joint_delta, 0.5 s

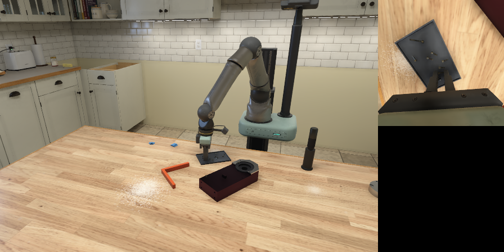R joints 8 39 -19 105 19 40 41, 515 -193 15, 0 0 -100, 98 20 0, 14. Torso joints 430. Base. Camera 1518 95 608, -87 -32 -38, -34 94 -2

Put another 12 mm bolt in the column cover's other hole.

R498474498530493494490486 B500500500
